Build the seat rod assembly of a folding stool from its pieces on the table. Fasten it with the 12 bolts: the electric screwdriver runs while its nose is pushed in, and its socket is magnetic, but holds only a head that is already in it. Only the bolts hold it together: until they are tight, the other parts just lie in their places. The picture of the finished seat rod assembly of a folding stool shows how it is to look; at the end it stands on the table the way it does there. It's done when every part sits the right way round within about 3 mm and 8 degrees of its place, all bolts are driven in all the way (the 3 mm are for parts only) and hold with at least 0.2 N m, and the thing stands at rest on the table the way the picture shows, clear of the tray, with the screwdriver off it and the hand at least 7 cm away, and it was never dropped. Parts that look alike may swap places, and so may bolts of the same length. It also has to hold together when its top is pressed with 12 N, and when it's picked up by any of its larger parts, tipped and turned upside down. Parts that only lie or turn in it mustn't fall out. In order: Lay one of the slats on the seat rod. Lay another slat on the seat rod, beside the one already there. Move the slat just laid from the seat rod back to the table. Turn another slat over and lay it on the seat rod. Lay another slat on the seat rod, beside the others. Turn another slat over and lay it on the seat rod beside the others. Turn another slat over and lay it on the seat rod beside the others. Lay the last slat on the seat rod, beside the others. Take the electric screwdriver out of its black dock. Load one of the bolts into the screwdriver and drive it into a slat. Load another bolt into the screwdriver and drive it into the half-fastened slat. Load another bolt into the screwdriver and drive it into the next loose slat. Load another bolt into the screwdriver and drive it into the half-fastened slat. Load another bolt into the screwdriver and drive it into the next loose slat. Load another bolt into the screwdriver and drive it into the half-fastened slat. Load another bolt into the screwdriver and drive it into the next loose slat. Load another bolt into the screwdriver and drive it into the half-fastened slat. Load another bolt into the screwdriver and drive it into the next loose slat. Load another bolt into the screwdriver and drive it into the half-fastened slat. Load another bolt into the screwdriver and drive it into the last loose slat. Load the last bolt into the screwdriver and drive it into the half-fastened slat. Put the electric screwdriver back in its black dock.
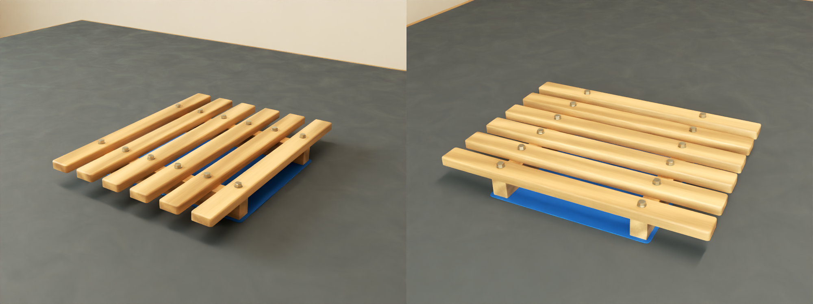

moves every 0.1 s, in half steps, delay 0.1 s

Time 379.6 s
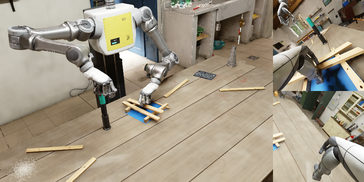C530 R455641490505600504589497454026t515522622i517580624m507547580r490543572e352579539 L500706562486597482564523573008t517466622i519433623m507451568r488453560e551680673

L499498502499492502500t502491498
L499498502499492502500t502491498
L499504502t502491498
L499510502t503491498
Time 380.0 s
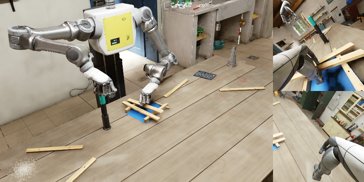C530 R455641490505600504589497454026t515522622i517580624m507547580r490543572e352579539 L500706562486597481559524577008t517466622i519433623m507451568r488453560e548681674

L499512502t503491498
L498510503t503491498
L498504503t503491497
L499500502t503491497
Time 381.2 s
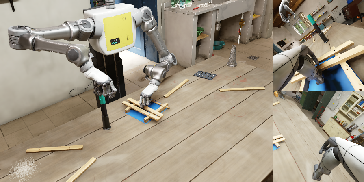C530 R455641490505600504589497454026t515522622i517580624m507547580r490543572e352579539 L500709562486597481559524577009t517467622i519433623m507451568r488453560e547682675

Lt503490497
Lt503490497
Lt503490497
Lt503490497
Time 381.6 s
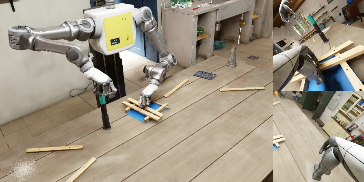C530 R455641490505600504589497454026t515522622i517580624m507547580r490543572e352579539 L500709562486597481559524577009t517467622i519433623m507451568r488453560e547682675

Lt503490497
Lt503490497
Lt503490498
Lt503490498
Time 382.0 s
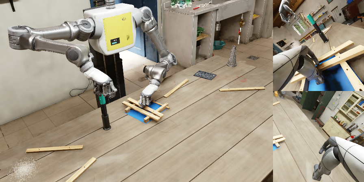C530 R455641490505600504589497454026t515522622i517580624m507547580r490543572e352579539 L500709562486597481559524577009t517467622i519433623m507451568r488453560e547682675

Lt503490498
Lt503490497i501509496
Lt503490497
Lt503490497
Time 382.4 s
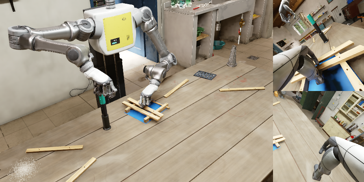C530 R455641490505600504589497454026t515522622i517580624m507547580r490543572e352579539 L500709562486597481559524577009t517467622i519433623m507451568r488453560e547682675

Lt503490497
Lt503490497
Lt503490497
Lt503490497
Lt503490497
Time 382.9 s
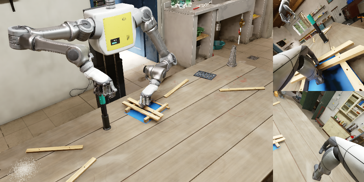C530 R455641490505600504589497454026t515522622i517580624m507547580r490543572e352579539 L500709562486597481559524577009t517467622i519433623m507451568r488453560e547682675

Lt503490497
Lt503490498
Lt503490498
Lt503490498
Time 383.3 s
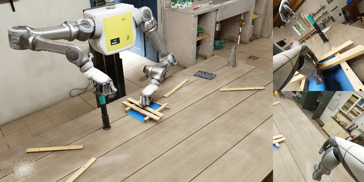C530 R455641490505600504589497454026t515522622i517580624m507547580r490543572e352579539 L500709562486597481559524577009t517467622i519433623m507451568r488453560e547682675

Lt503490497
Lt503490497
Lt503489497
Lt503490497
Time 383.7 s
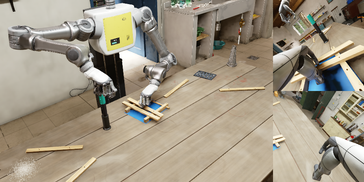C530 R455641490505600504589497454026t515522622i517580624m507547580r490543572e352579539 L500709562486597481559524577009t517467622i519433623m507451568r488453560e547682675

Lt503490497
Lt503490497
Lt503490497
Lt503490498
Lt503490498
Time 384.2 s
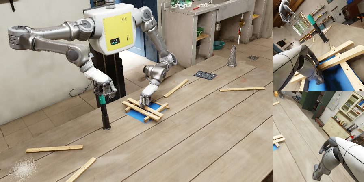C530 R455641490505600504589497454026t515522622i517580624m507547580r490543572e352579539 L500709562486597481559524577009t517467622i519433623m507451568r488453560e547682675

Lt503490498
Lt504490497
Lt504489497
Lt504489497
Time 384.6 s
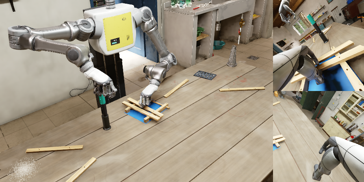C530 R455641490505600504589497454026t515522622i517580624m507547580r490543572e352579539 L500709562486597481559524577009t517467622i519433623m507451568r488453560e547682675

Lt504490497
Lt504490497
Lt504490497
Lt504490498
Lt504490498
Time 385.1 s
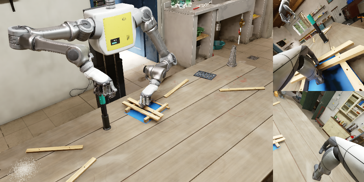C530 R455641490505600504589497454026t515522622i517580624m507547580r490543572e352579539 L500709562486597481559524577009t517467622i519433623m507451568r488453560e547682675

Lt504490498
Lt504489497
Lt504489497
Lt504489497
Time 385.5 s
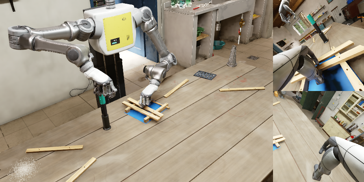C530 R455641490505600504589497454026t515522622i517580624m507547580r490543572e352579539 L500709562486597481559524577009t517467622i519433623m507451568r488453560e547682675

Lt504490497
Lt504490497
Lt504490497
Lt504490498
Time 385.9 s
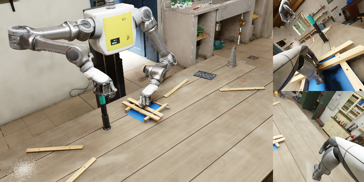C530 R455641490505600504589497454026t515522622i517580624m507547580r490543572e352579539 L500709562486597481559524577009t517467622i519433623m507451568r488453560e547682675

Lt504490498
Lt504490498
Lt504489497i501509497
Lt504489497
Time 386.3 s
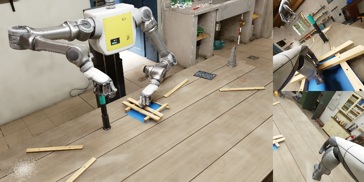C530 R455641490505600504589497454026t515522622i517580624m507547580r490543572e352579539 L500709562486597481559524577009t517467622i519433623m507451568r488453560e547682675

Lt504489497
Lt504489497
Lt504489497i501509496
Lt504489497
Lt503490497
Lt504489497
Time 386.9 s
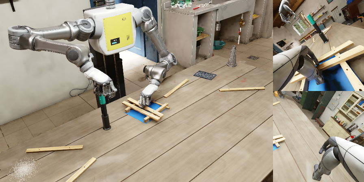C530 R455641490505600504589497454026t515522622i517580624m507547580r490543572e352579539 L500709562485597481560524577009t517467622i518433623m507451568r488453560e547682675

Lt504489497
Lt503489497
Lt503490497
Lt503490497
Lt503490497
Lt503490497
Lt503490497
Lt503490497
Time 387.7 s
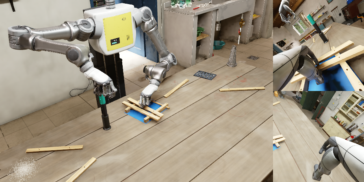C530 R455641490505600504589497454026t515522622i517580624m507547580r490543572e352579539 L499709562485597481560524577009t517467621i518433623m507451568r488453560e547682675

Lt503490498
Lt503490498
Lt503490498
Lt503489497
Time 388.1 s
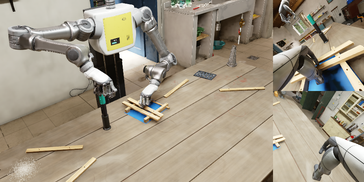C530 R455641490505600504589497454026t515522622i517580624m507547580r490543572e352579539 L500709562485597481560524577009t517467622i518433623m507451568r488453560e547682675

Lt503489497
Lt503489497
Lt503490497
Lt503490497
Lt503490497
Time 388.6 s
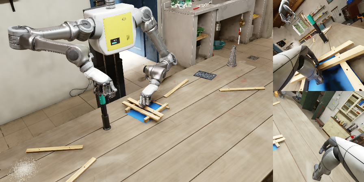C530 R455641490505600504589497454026t515522622i517580624m507547580r490543572e352579539 L500709562485597481560524577009t517467622i518433623m507451568r488453560e547682675

Lt503490497
Lt503490497
Lt503490498
Lt503490498
L500498500t503490498
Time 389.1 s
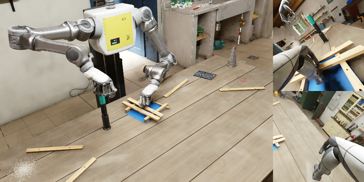C530 R455641490505600504589497454026t515522622i517580624m507547580r490543572e352579539 L499709562485597481560524577009t517467621i518433623m507451568r488453560e547682675

L500494500t503490497
L502486501t503489497
L502480501t503489497
L501482503t503490498
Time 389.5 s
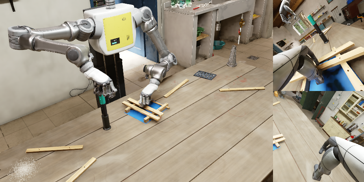C530 R455641490505600504589497454026t515522622i517580624m507547580r490543572e352579539 L500707562486597481560524577009t517467622i518433624m507451568r488453560e547682674

L499488502t503490498
L499492502500496500500t503490498
L500496500500492500500t503491497
L501498503500490500500t503493498i501507497
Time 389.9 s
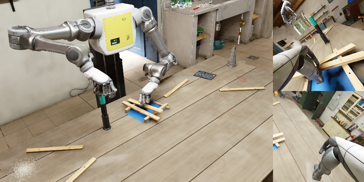C530 R455641490505600504589497454026t515522622i517580624m507547580r490543572e352579539 L500705562486597481558523578007t517466622i518433624m507451568r488453560e548681674

L501500503500490500500t502496499i500504498m500501502r501501502
L502508501t502496499m500501504r501502503
L500516500t503496499m500501505r500502504
L500514500t503495499r500501503
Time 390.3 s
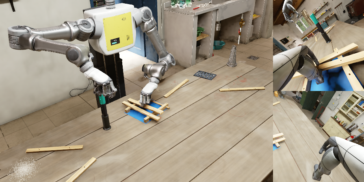C530 R455641490505600504589497454026t515522622i517580624m507547580r490543572e352579539 L500707562487597481554523581008t517466622i518433623m507452570r489455562e545683675

L499508502t503495499
L501504503t503495499m500500501r500500501
Lt503495499
L501502503t503495499
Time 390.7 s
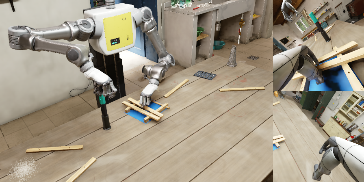C530 R455641490505600504589497454026t515522622i517580624m507547580r490543572e352579539 L500708562487597481554523581008t517467622i518433623m507452573r489455565e544683675

Lt503495499m500500501
Lt502495499
L499502502t502495499
Lt502495499
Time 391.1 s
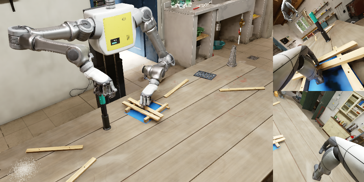C530 R455641490505600504589497454026t515522622i517580624m507547580r490543572e352579539 L500709562487597481554523581008t517467622i518433623m507453574r489455565e544683676

Lt502495499
Lt502495499
Lt502495499
Lt502495499
Lt502495499
Lt502495499
Lt502495499
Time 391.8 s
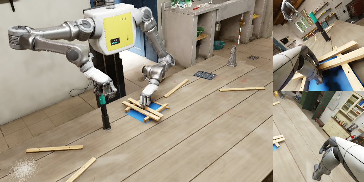C530 R455641490505600504589497454026t515522622i517580624m507547580r490543572e352579539 L500709562487597481554523581008t517467622i518433623m507453574r489455565e544683676

Lt502494499
Lt502494499
Lt502494498i500504499
Lt502494498
Lt502494498
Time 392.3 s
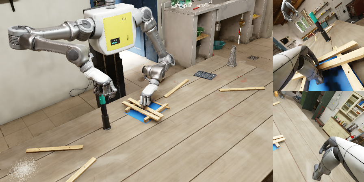C530 R455641490505600504589497454026t515522622i517580624m507547580r490543572e352579539 L500709562487597481554523581008t517467622i518433623m507453574r489455565e544683676

Lt502495499
Lt502495499
Lt502494499
Lt502494499
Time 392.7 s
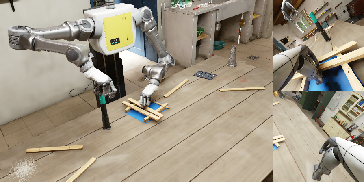C530 R455641490505600504589497454026t515522622i517580624m507547580r490543572e352579539 L500709562487597481554523581008t517467622i518433623m507453574r489455565e544683676

Lt502494498
Lt502494498
Lt502494498
Lt502495499
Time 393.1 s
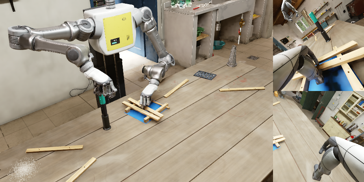C530 R455641490505600504589497454026t515522622i517580624m507547580r490543572e352579539 L500709562487597481554523581008t517467622i518433623m507453574r489455565e544683676

Lt502495499
Lt502494499
Lt502494499
Lt502494498
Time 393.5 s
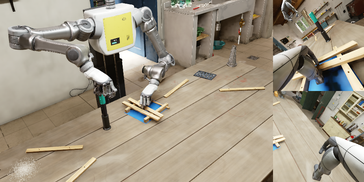C530 R455641490505600504589497454026t515522622i517580624m507547580r490543572e352579539 L500709562487597481554523581008t517467622i518433623m507453574r489455565e544683676

Lt502494498
Lt502494498
Lt502494499
Lt502494499
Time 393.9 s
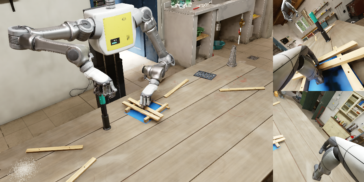C530 R455641490505600504589497454026t515522622i517580624m507547580r490543572e352579539 L500709562487597481554523581008t517467622i518433623m507453574r489455565e544683676

Lt502494499
Lt502494498
Lt502494498
Lt502494498
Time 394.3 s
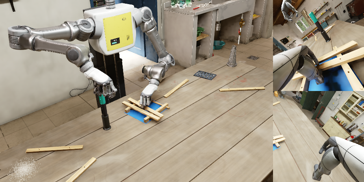C530 R455641490505600504589497454026t515522622i517580624m507547580r490543572e352579539 L500709562487597481554523581008t517467622i518433623m507453574r489455565e544683676

Lt502494499
Lt502494499
Lt502494499
Lt502494498
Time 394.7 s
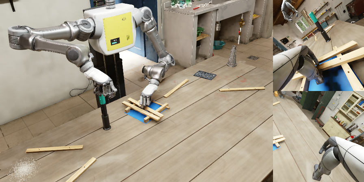C530 R455641490505600504589497454026t515522622i517580624m507547580r490543572e352579539 L500709562487597481554523581008t517467622i518433623m507453574r489455565e544683676

Lt502494498
Lt502494498
Lt502494499
Lt502494499
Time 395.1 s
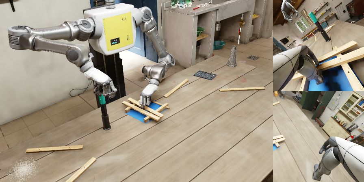C530 R455641490505600504589497454026t515522622i517580624m507547580r490543572e352579539 L500709562487597481554523581008t517467622i518433623m507453574r489455565e544683676

Lt502494499
Lt502494498
hold
hold
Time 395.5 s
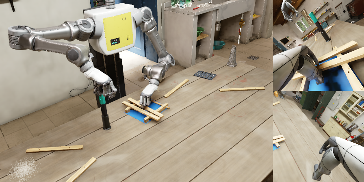C530 R455641490505600504589497454026t515522622i517580624m507547580r490543572e352579539 L500709562487597481554523581008t517467622i518433623m507453574r489455565e544683676

hold
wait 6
Li500504500
hold
hold
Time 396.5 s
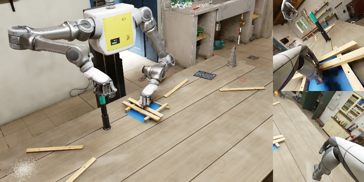C530 R455641490505600504589497454026t515522622i517580624m507547580r490543572e352579539 L500709562487597481554523581008t517467622i518433623m507453574r489455565e544683676

hold
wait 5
Lt501495499
hold
hold
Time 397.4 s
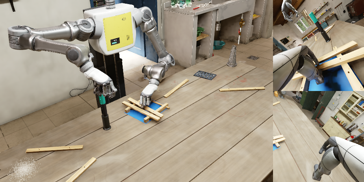C530 R455641490505600504589497454026t515522622i517580624m507547580r490543572e352579539 L500709562487597481554524581008t517467622i518433624m507453574r489455565e544683676

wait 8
Li501504499
hold
hold
hold
hold
hold
hold
L501500503
L501498503
L501492503i500504498
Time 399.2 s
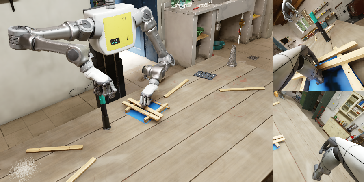C530 R455641490505600504589497454026t515522622i517580624m507547580r490543572e352579539 L500708562487597481554523581008t517466622i519433624m507452574r489455565e544683676

L500484504e498500496
L500480504
L499482502
L500486500500496500500
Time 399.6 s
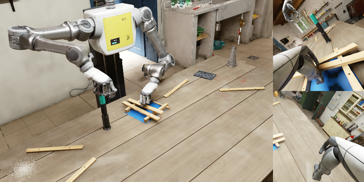C530 R455641490505600504589497454026t515522622i517580624m507547580r490543572e352579539 L500706562487597481554523581008t517466622i518433624m507452574r489455565e544683675

L499494502502492501500
L500498504502490501500
L500496504500490500500
L498504503500492500500
